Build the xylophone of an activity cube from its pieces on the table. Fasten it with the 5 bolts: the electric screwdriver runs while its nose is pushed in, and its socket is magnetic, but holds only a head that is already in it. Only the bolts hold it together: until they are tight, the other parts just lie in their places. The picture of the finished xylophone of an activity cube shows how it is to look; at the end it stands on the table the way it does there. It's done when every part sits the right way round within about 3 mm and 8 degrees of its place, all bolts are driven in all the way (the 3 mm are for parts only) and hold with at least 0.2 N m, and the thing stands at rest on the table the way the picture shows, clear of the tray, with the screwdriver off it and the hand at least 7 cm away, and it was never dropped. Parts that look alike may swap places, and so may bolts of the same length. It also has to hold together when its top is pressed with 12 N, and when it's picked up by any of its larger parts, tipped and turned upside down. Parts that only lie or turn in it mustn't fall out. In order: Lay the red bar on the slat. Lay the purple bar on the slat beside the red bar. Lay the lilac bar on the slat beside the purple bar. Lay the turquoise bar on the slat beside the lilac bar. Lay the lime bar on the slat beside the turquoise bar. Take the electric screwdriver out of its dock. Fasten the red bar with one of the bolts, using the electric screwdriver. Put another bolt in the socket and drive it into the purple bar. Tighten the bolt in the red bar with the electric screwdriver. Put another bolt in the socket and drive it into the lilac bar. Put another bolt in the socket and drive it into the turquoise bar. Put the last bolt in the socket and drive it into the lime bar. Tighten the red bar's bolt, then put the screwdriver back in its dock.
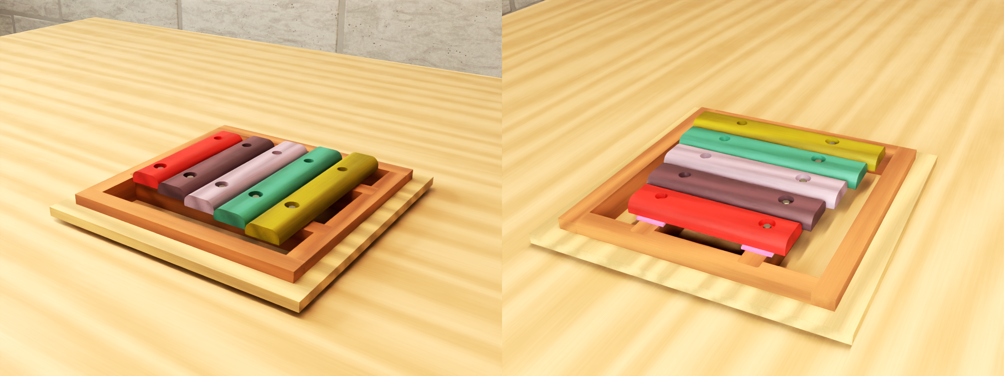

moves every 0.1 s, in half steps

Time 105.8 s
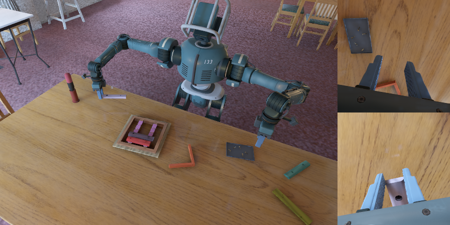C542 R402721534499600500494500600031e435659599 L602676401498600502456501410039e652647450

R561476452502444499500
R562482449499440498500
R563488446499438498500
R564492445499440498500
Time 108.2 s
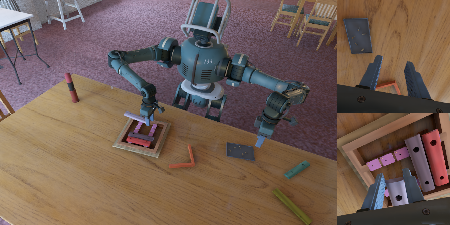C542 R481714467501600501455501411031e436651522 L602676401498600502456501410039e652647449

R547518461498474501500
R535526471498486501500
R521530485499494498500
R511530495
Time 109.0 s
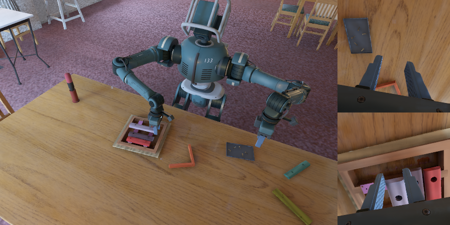C542 R491723459502600500471501404031e442655513 L602676401498600502456501410039e653646450

hold
hold
hold
R500500500
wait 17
R500502500
R500514500499500503500
R502524499
R500532500499498503500
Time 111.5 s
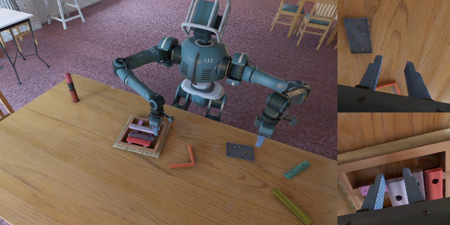C542 R491725459500600500471500404031e443656513 L602676401498600502456501410039e653646450

R498532501
R498524501
R497514499
R497510499
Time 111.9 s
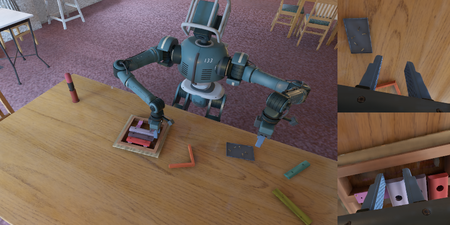C542 R491730459500600500472500404031e443658512 L602676401498600502456501410039e652646450

R498508501
hold
hold
hold
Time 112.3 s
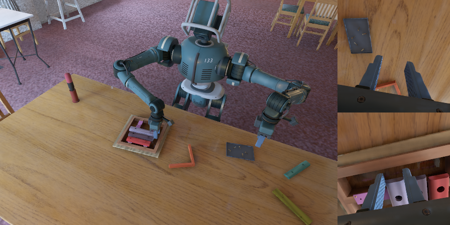C542 R491731459500600500472499404031e443659512 L602676401497600502456501410039e653646450

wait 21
R500500500
R500498500
R500498500499500498500
R500500500
R500504500
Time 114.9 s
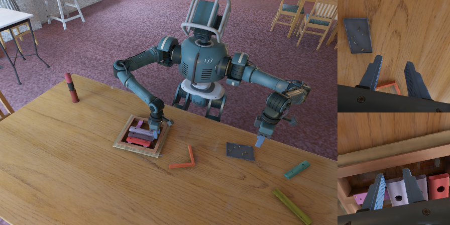C542 R491731459500600499472499404031e443659513 L602676401497600502456501410039e652646450

hold
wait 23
R500500500499500498500
R500498500
R500500500
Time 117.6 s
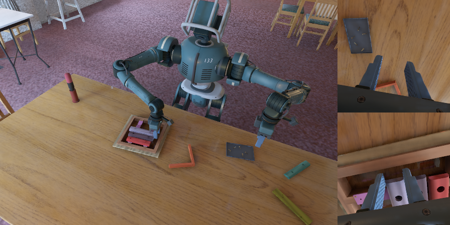C542 R491731459501600499472499404031e442659513 L602676401498600502456501410039e653646450

R500504500
hold
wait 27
R500504500501500497514
R500504500501500497508
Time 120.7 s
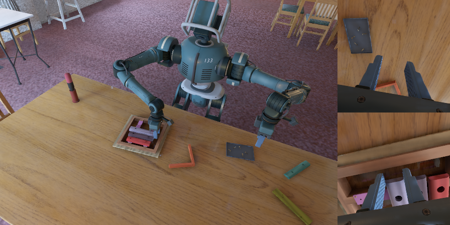C542 R491731459501600499472500404033e442659513 L602676401497600502456501410039e652646450

hold
hold
hold
R500490500
R500478500
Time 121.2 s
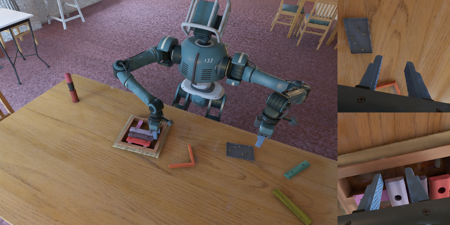C542 R491731459502600499472500404039e442659513 L602676401498600502456501410039e653646450

R500458500
R501442502
R502430499
R502428499
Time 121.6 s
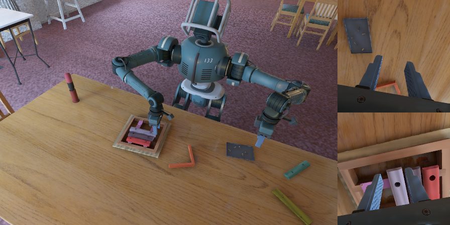C542 R491719459502600499472500404039e442654514 L602676401498600502456501410039e652646450

R502436499
R502448499
R500464500
R498476501
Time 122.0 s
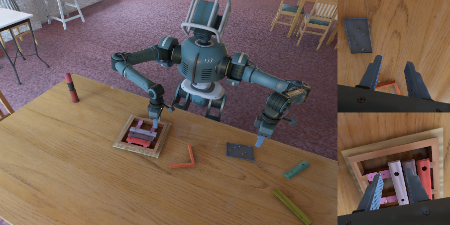C542 R491708458502600499472500404039e441648515 L602676401498600502456501410039e652646450

R498488501
hold
hold
hold
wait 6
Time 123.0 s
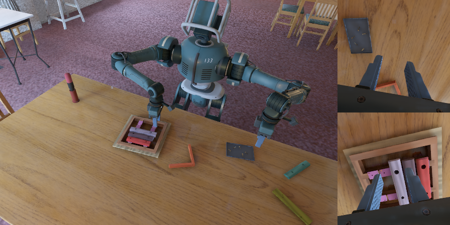C542 R491706458502600499472500404039e441648515 L602676401498600502456501410039e653646450

hold
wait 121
R494498505 L505504502500498500507
R484492513500502500500 L518508504
R466486521500506500500 L535516507500496500500
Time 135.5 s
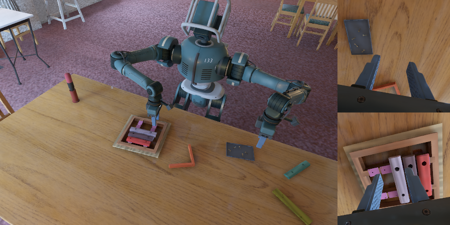C542 R488705460502600499471500404039e440647517 L605678402498600502457501410046e654647450

R450480529500510500500e470486548 L550524511500492500500
R436476537500516500500 L567534513500486500500
R427470541500524500500 L581540515500478500500
R424468545500530500500 L590542515500472500500
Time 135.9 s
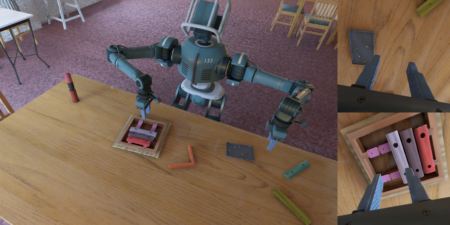C542 R476701467502600499460499408039e433645529 L617684404497600502466501406046e663651459

R424468545502532499500 L592542519500470500500
R427470546503530501500 L594542518500470500500
R425472546503530501500 L597544516500468500500
R425470546501530502500e487492572 L597544516500470500500
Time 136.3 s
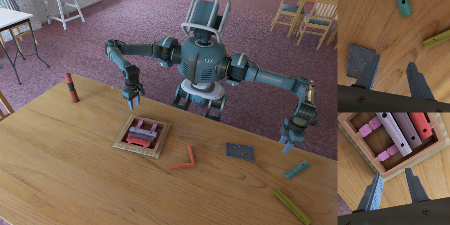C542 R458693478502600499438500421039e428644545 L640694409496600501492501400046e672654472

R422468546500532500500 L596544517500470500500
R424468545500532500500 L593542516500470500500
R425470546502532499500 L590542515500470500500
R423472547503530501500 L589544516499470498500
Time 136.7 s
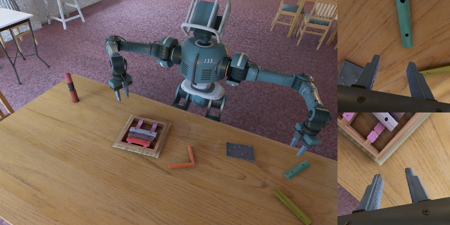C542 R442687489502600499422501438039e426644559 L660704412496600500514501401046e678656483

R419470549503530501500 L593548516501468497500
R421468548501530502500 L591548517500470500500
R424466545500532500500 L590550515500470500500e508506525
R426466544500532500500e504498536 L583550514500472500500
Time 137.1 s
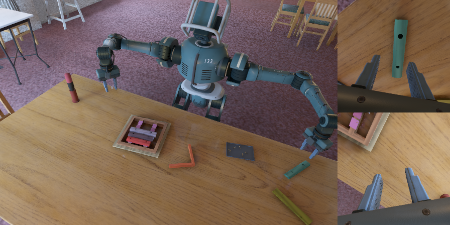C542 R425680499502600499409501457039e426646570 L679714416496600500536501407046e680656489

R427468546503532501500 L574548514500474500500e504506512
R428470547501530502500e503498528 L563544513499478498500
R424472549501530502500 L553540512499484498500e502506504
R425474546501528502500e504496518 L538536508500492500500
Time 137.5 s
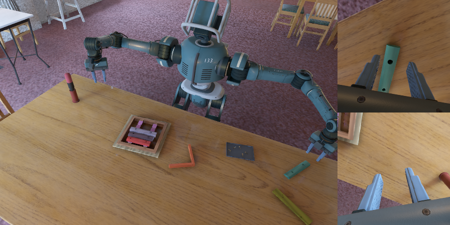C542 R412674508501600499403500476039e427647576 L690722418497600499548501412046e680656491

R427478546502528499500 L525540505500496500500
R435480539500522500500 L512534501
R445494534501514502500 L504530500
R457504526501508502500 L502520499
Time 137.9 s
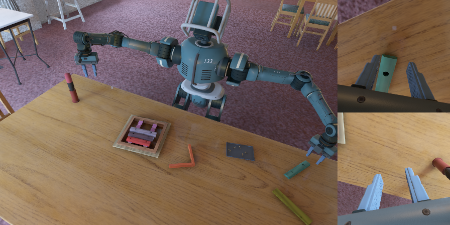C542 R398670517501600499400501492039e428646579 L694730419497600499550501413046e680657489

R472516516 L500510500
R484524508
R492526502
R497520499
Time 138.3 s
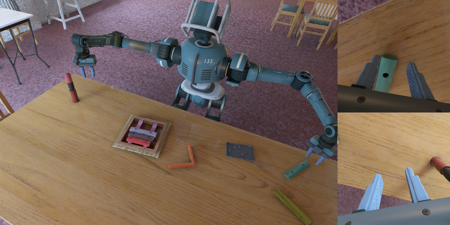C542 R393675519501600499400501494039e428648580 L694731419497600499550501413046e680657489

hold
hold
hold
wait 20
L498504501
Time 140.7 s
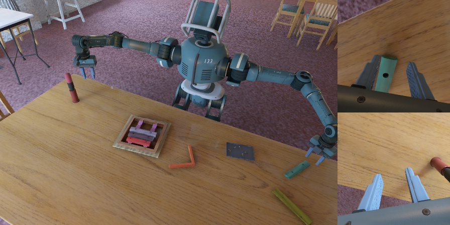C542 R394676519501600499400501494039e428648580 L694731419497600499550501413046e680657489

L497512504
L496520506
L496526506
L498526505
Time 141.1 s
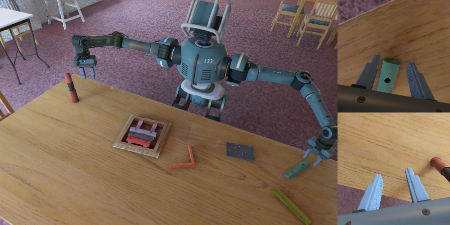C542 R394676519501600499400501494039e428648580 L693736420497600499550501413046e680657489

L499522503
L501518502
L500514500
L500510500
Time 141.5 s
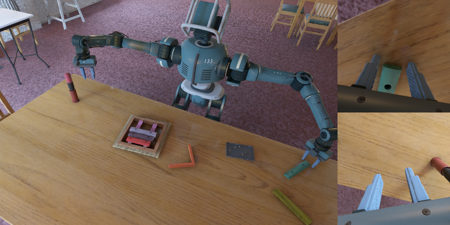C542 R394676519501600499400501494039e428648580 L693739420497600499550501413046e680657488

hold
L500502500
L500500500500500500460
L500500500500500500460
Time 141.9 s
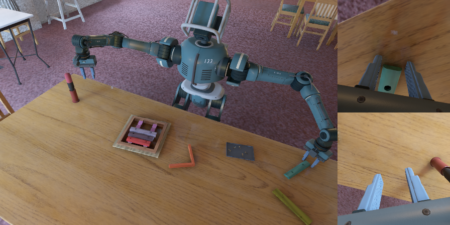C542 R394676519501600499400501494039e428648580 L693740420497600499550501413036e680657488

L500500500500500500460
hold
hold
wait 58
L500496500
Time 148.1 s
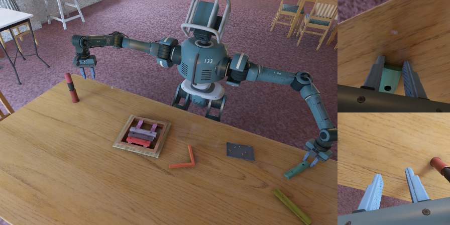C542 R394676519501600499400501494039e428648580 L693740420497600499550501413031e680657488

L500480500
L498464501e504504518
R500502500 L492450502
L482444504
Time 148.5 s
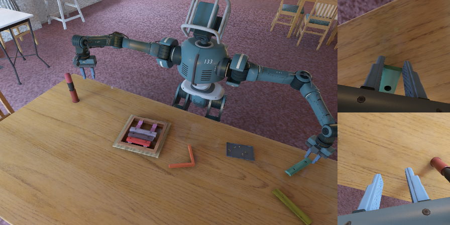C542 R394676519501600499400501494039e428649580 L692732420497600499550500413031e680657491

L468446507500502500500
L453454512500504500500
R500500500 L436462516500506500500
L422470519501508502500e504504521
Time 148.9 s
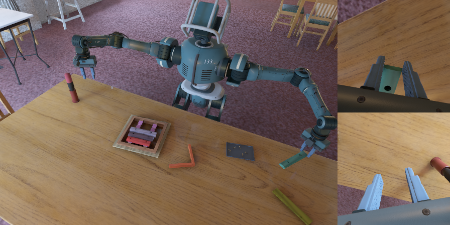C542 R394676519501600499400501494039e428648580 L681722423497600499547500411031e682656496

Re499494503 L406478522503512501500
L396484525501514502500e501504511
Re501494502 L394492526501512502500
L394498526501512502500e500512496
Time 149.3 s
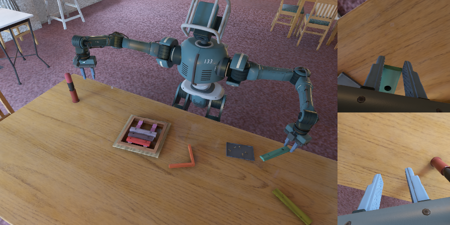C542 R394676519501600499400501494039e428649580 L662719428497600499539501408031e682656499

L391494523501514502500
L392498525501514502500
L394496526500514500500
L397496527501514502500
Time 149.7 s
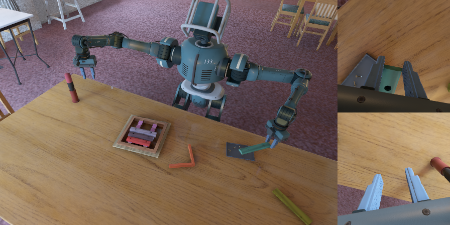C542 R394676519501600499400501494039e428648580 L637718434498600500528500404031e681656494

L394496524501514502500
L391496523501514502500
L391496523500514500500
L390496526501514502500
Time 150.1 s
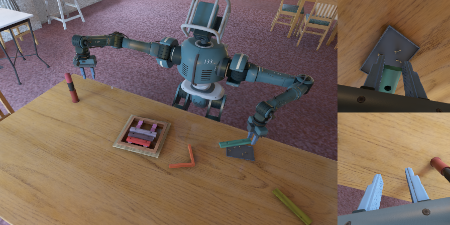C542 R394676519501600499400500494039e428648580 L616718438497600500520501402031e677656480

L391496528501512502500e455494415
L394498529501512502500
L393498527500514500500e433490406
Re499506498 L394498524500514500500
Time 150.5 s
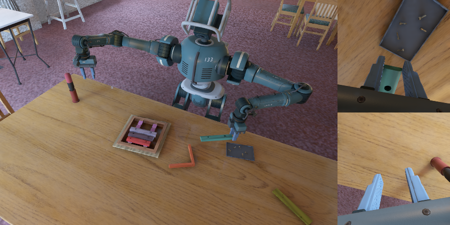C542 R394675519501600499400501494039e428646581 L590717445498600501509501400031e665656461

L392494525499514503500e412490412
Re498510496 L394496526501514502500
L394492524501514502500e394484427
L396498525501514502500
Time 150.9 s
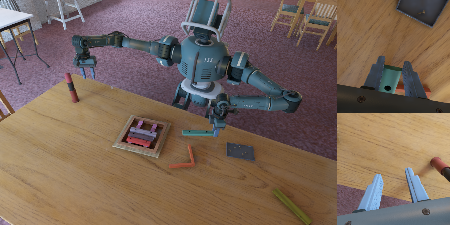C542 R394676519501600499400501494039e428648580 L567716450497600501499501400031e644655443

L394494524499512503500
L393498527500512500500e381498459
Re501504497 L391496528500514500500
L393498527501514502500e383496480
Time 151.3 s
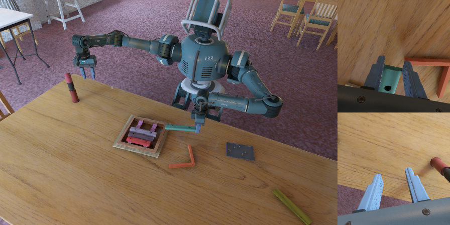C542 R394676519501600499400501494039e428646581 L545715456498600502489501401031e618654434

L397500527501514502500
L394494524499514503500
L394498526499514503500
L394500524501512502500
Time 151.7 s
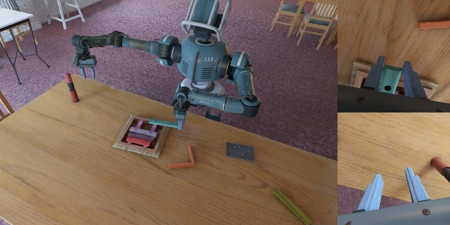C542 R394676519501600499400501494039e428647580 L522715462498600502479501402031e594654434

L395506523501510502500
L403510521498510501500e407504529
L417514517
L433520513501504502500
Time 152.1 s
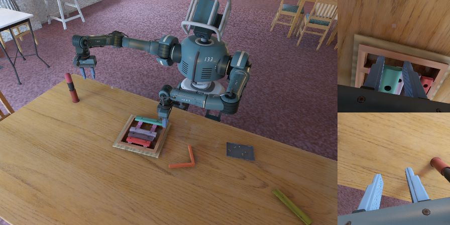C542 R394676519501600499400501494039e428647580 L503717466498600502474501404031e574655440

L453528510501502502500
L471532505
L487532502
L498528501
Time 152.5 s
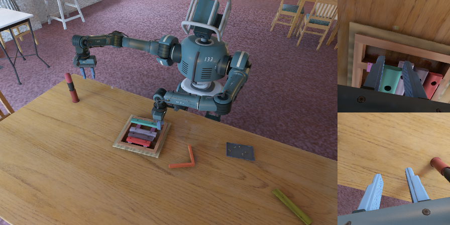C542 R394676519501600499400501494039e428647580 L497723468498600502473501404031e567659443

L501516502
hold
L500500500
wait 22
L500506500
